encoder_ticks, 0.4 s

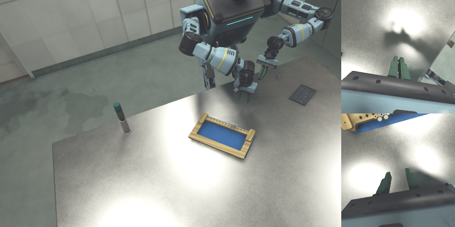R joints 139 29 -123 92 107 -67 105, 554 -172 91, 1 -1 -100, -77 -64 0, 39. L joints 114 36 -100 127 55 -54 41, 430 13 76, 28 -50 -82, -87 -49 0, 4. Torso joints 361. Base. Camera 1432 -775 1197, -65 14 -75, 34 93 -12
3626,2374,652,3092,3262,1289,3247,39,3344,2452,910,3493,2675,1436,2515,4,361,0,0,2048

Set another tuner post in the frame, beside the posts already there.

3625,2374,652,3091,3262,1290,3245,39,3344,2452,910,3491,2676,1436,2514,0,361,4,53,2048
